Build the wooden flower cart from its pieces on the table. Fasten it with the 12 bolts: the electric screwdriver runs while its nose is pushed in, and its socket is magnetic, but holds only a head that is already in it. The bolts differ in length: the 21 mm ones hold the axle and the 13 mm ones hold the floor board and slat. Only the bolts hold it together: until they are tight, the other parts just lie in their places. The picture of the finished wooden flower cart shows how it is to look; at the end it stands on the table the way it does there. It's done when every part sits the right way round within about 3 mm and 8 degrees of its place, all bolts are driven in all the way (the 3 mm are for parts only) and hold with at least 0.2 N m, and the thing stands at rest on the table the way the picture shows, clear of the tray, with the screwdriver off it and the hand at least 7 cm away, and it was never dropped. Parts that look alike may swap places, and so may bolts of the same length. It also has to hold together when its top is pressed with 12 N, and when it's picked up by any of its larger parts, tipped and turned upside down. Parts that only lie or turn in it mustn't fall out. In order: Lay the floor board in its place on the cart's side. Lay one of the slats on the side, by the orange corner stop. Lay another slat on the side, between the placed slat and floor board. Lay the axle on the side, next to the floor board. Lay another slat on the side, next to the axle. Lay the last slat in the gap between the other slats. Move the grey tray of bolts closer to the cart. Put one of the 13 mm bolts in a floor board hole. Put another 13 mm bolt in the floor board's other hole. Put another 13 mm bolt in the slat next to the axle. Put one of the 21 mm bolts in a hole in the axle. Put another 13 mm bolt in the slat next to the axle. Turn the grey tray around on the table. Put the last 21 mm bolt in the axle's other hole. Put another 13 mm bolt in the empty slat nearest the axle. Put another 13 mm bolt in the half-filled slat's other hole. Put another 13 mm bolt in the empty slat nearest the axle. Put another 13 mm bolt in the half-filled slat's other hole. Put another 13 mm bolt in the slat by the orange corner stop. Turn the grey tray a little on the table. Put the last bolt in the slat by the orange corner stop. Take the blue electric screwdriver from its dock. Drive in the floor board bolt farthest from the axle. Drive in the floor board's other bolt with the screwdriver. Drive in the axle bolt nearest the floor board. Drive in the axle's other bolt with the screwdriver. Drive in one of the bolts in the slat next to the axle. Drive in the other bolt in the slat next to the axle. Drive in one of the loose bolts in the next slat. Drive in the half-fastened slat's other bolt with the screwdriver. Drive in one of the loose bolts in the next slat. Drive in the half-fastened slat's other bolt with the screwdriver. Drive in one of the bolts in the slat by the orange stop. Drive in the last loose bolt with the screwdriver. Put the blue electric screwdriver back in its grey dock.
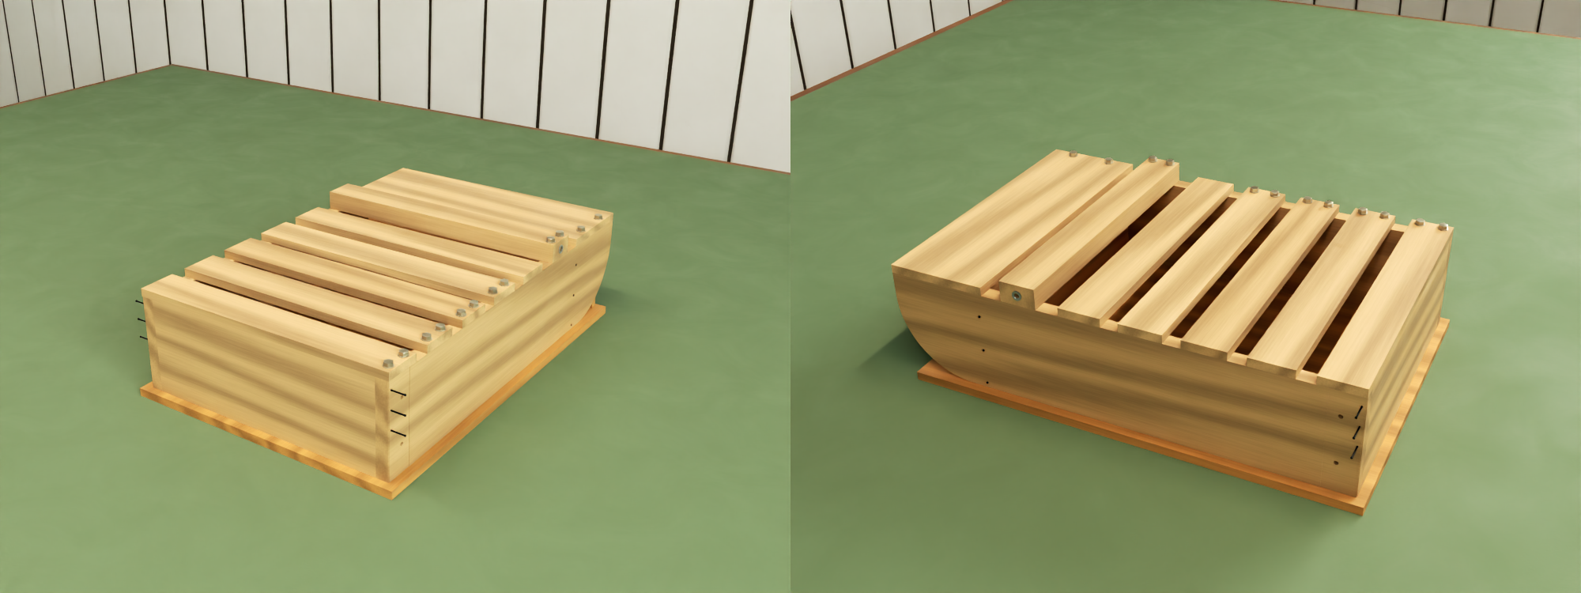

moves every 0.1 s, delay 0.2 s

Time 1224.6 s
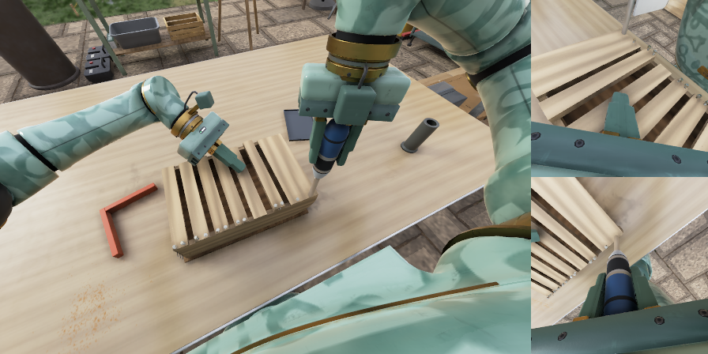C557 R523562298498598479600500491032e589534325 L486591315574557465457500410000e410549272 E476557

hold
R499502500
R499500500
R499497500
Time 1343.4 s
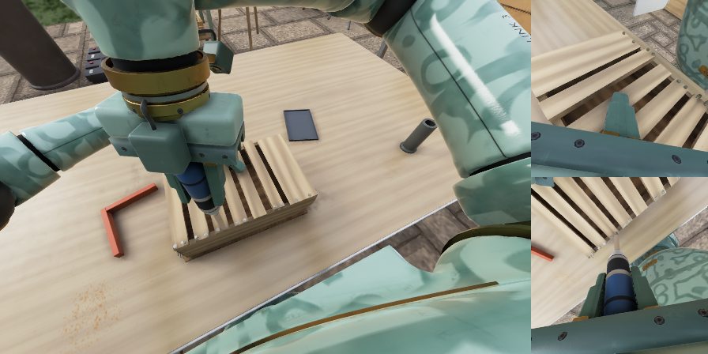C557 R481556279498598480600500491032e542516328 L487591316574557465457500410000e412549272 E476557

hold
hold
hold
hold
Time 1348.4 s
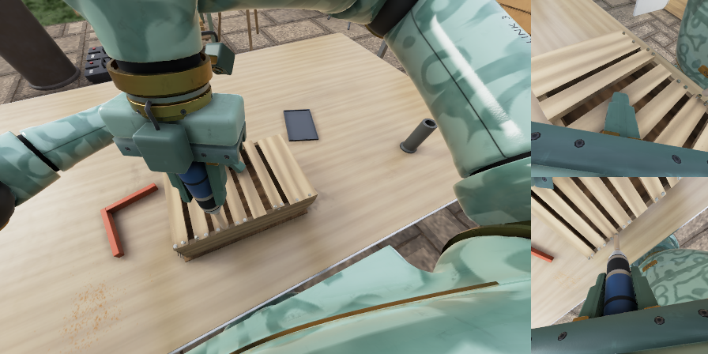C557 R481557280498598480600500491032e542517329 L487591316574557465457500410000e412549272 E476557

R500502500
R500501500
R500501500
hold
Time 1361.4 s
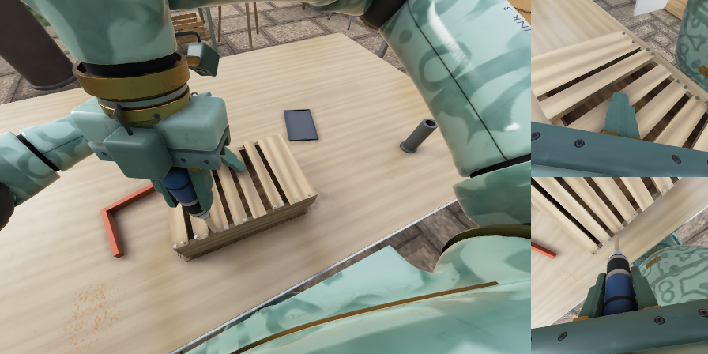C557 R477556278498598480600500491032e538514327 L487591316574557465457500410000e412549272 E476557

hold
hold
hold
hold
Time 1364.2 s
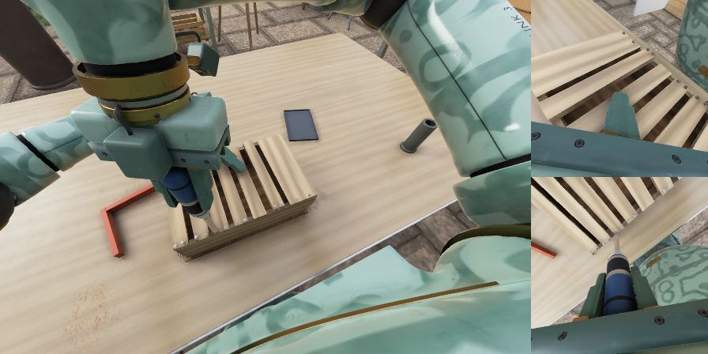C557 R477556278498598480600500491032e538514327 L487591316574557465457500410000e412549272 E476557

hold
hold
hold
hold
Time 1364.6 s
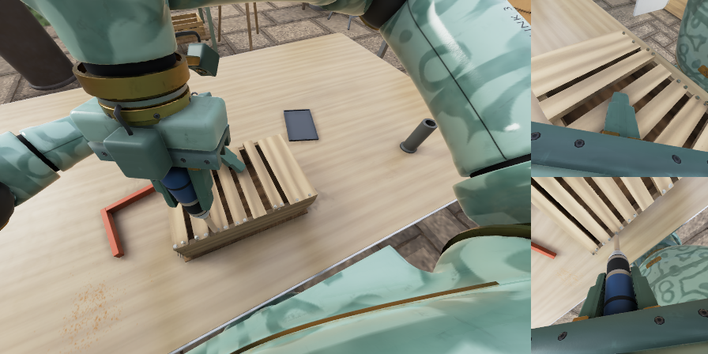C557 R477556278498598480600500491032e538514327 L487591316574557465457500410000e412549272 E476557

hold
hold
hold
hold
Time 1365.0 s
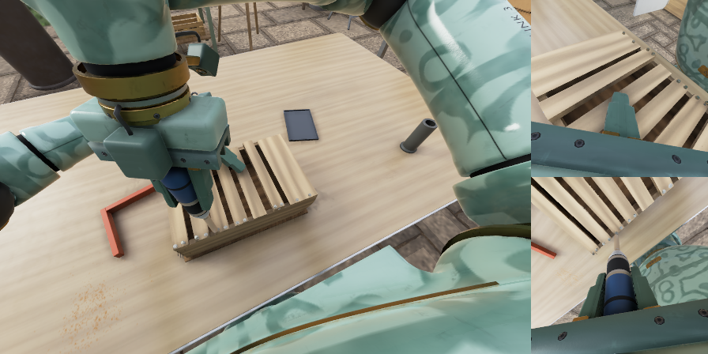C557 R477556278498598480600500491032e538514327 L487591316574557465457500410000e412549272 E476557

hold
hold
hold
hold
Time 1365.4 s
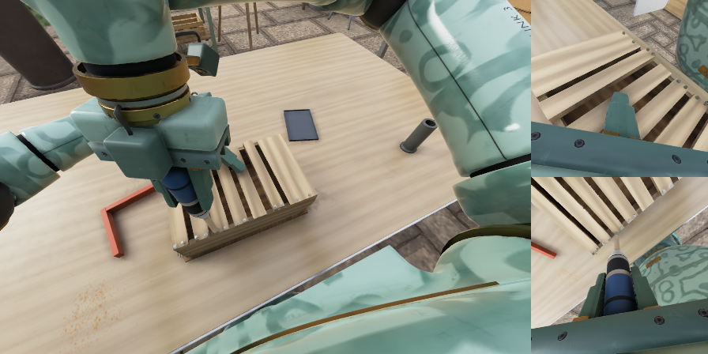C557 R477556278498598480600500491032e538514327 L487591316574557465457500410000e412549272 E476557

hold
hold
hold
hold
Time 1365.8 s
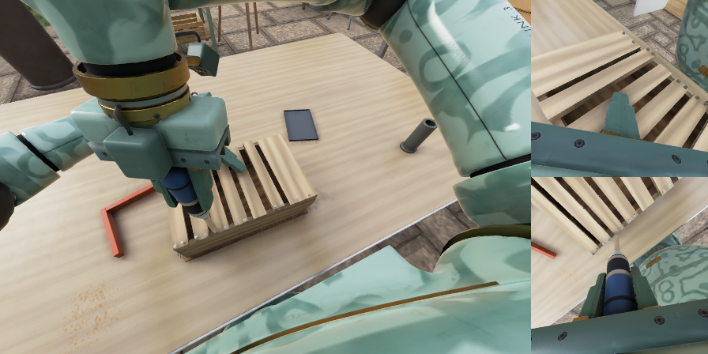C557 R477556278498598480600500491032e538514327 L487591316574557465457500410000e412549272 E476557

hold
hold
hold
hold
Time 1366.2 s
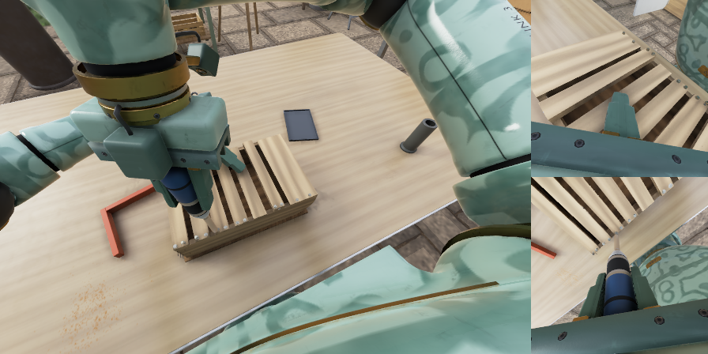C557 R477556278498598480600500491032e538514327 L487591316574557465457500410000e412549272 E476557

hold
hold
hold
hold
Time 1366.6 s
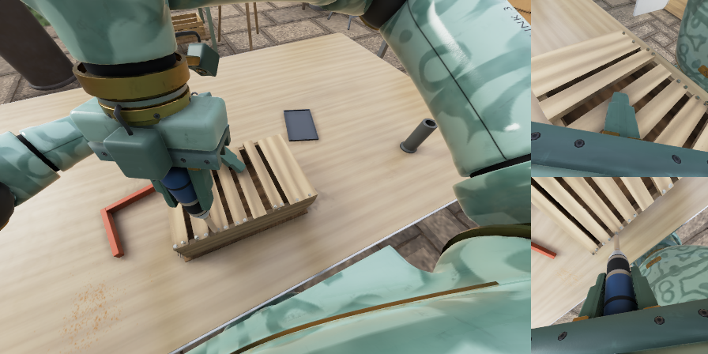C557 R477556278498598480600500491032e538514327 L487591316574557465457500410000e412549272 E476557

hold
hold
hold
hold
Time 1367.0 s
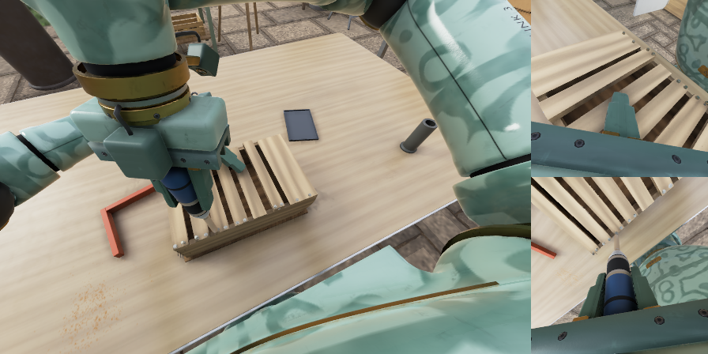C557 R477556278498598480600500491032e538514327 L487591316574557465457500410000e412549272 E476557

hold
hold
hold
hold
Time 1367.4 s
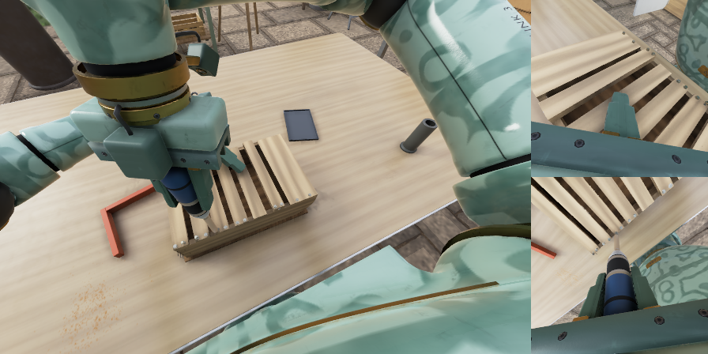C557 R477556278498598480600500491032e538514327 L487591316574557465457500410000e412549272 E476557

hold
hold
hold
R500500501
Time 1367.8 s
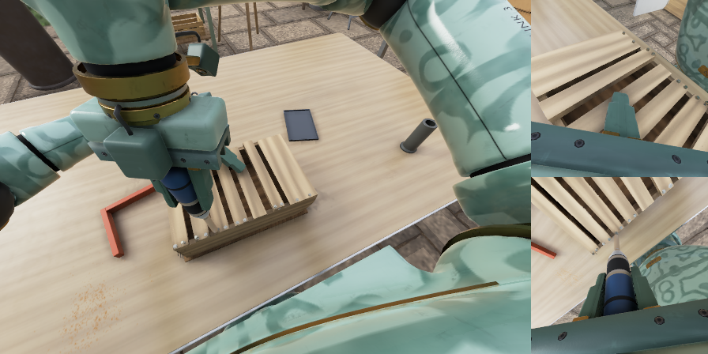C557 R477556278498598480600500491032e538514327 L487591316574557465457500410000e412549272 E476557

R501501502
R502501502
R502501502
R502502502
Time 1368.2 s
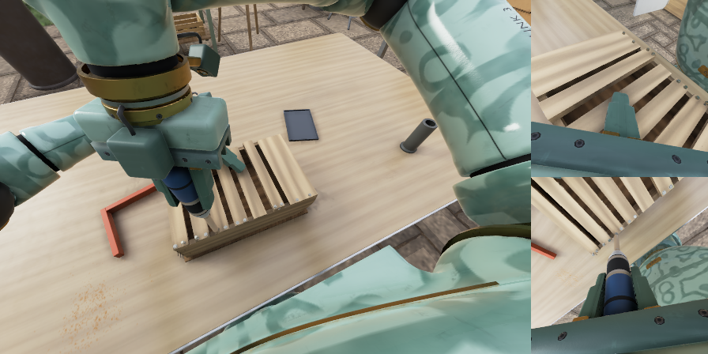C557 R477557278498598480600500491032e539514327 L487591316574557465457500410000e412549272 E476557

R502502502
R501502501
R500502500
R500502499
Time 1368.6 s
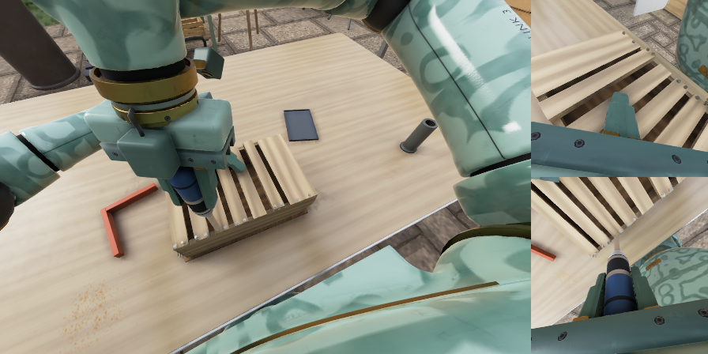C557 R478558279498598480600500491032e540515328 L487591316574557465457500410000e412549272 E476557

R499502500
hold
hold
R499502500
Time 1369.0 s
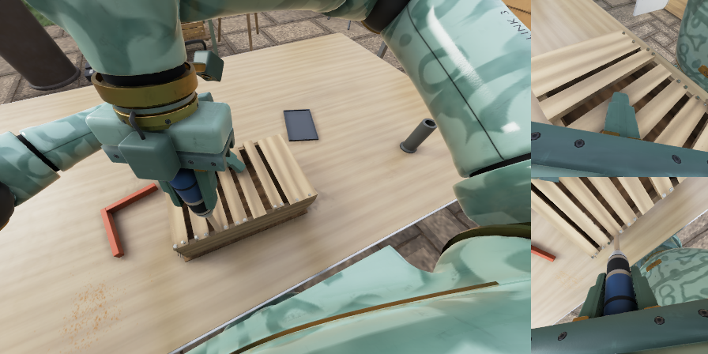C557 R478559279498598480600500491032e539515328 L487591316574557465457500410000e412549272 E476557

hold
hold
R500502500
hold
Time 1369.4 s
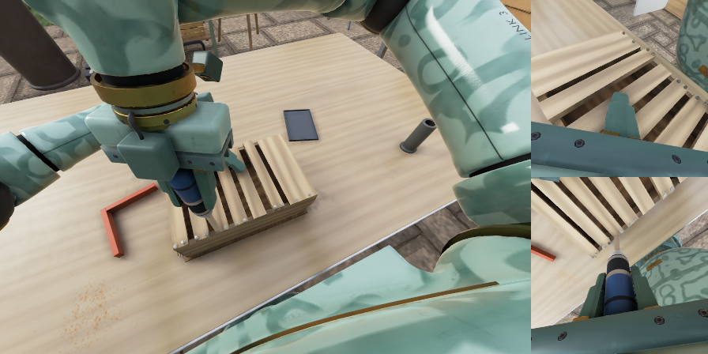C557 R477559279498598480600500491032e539515328 L487591316574557465457500410000e412549272 E476557

hold
hold
hold
hold
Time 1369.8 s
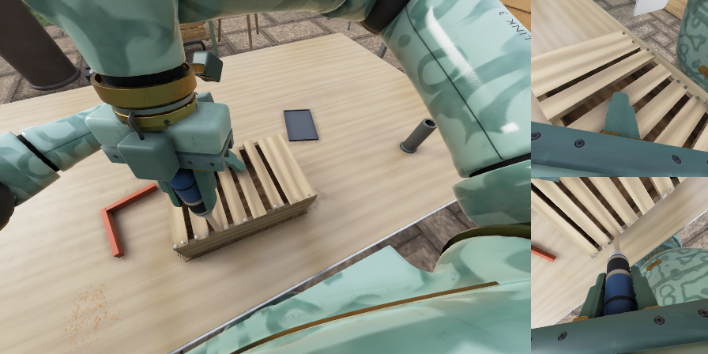C557 R477559279498598480600500491032e539515328 L487591316574557465457500410000e412549272 E476557

hold
hold
hold
hold
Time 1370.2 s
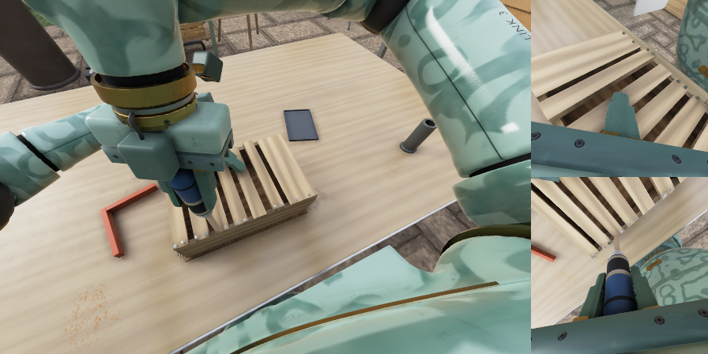C557 R477559279498598480600500491032e539515328 L487591316574557465457500410000e412549272 E476557

hold
hold
hold
hold
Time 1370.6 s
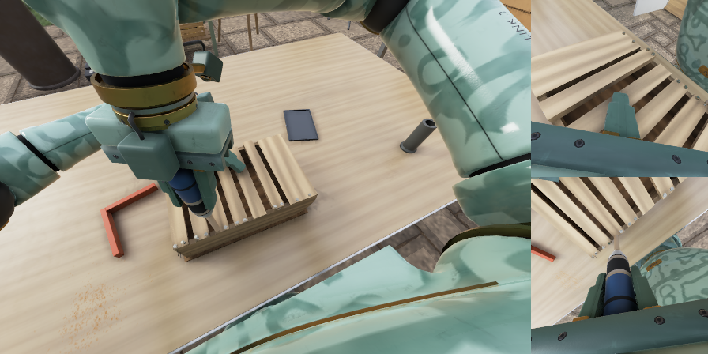C557 R477559279498598480600500491032e539515328 L487591316574557465457500410000e412549272 E476557

hold
hold
hold
hold
